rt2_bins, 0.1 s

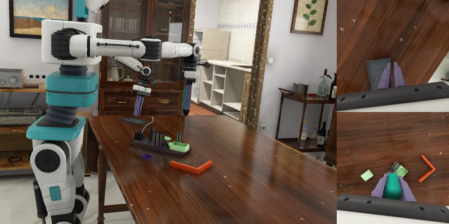R 546 46 979, 1 1 -100, 0 -100 -1, 37. L 319 511 824, -16 -16 -97, -56 -80 22, 9. Base. Camera 320 -1539 1292, 9 97 -21, 99 -8 7

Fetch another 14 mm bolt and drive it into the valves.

0 128 128 118 127 127 128 254 120 145 126 138 135 145 236 128 128 128
